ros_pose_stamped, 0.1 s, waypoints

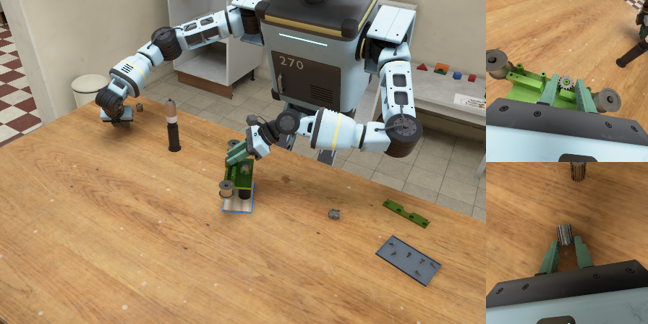R 452 -597 20, -46 -34 -82, -60 80 0, 28. L 527 -32 140, 45 -65 -61, -82 -57 1, 31. Base. Camera 1325 487 861, -68 -41 -61, -53 85 3
right_pose: {position: {x: 0.4523, y: -0.5970, z: 0.0196}, orientation: {x: 0.300, y: -0.905, z: 0.093, w: 0.287}}
right_gripper: {position: 0.0276}
left_pose: {position: {x: 0.5266, y: -0.0322, z: 0.1402}, orientation: {x: 0.797, y: -0.414, z: 0.389, w: 0.208}}
left_gripper: {position: 0.0308}
base: {forward: 0.0000, left: 0.0000, turn_left: 0.000}

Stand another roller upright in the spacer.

right_pose: {position: {x: 0.4523, y: -0.5967, z: 0.0203}, orientation: {x: 0.299, y: -0.906, z: 0.096, w: 0.284}}
right_gripper: {position: 0.0000}
left_pose: {position: {x: 0.5267, y: -0.0319, z: 0.1402}, orientation: {x: 0.797, y: -0.416, z: 0.385, w: 0.206}}
left_gripper: {position: 0.0306}
base: {forward: 0.0000, left: 0.0006, turn_left: 0.000}
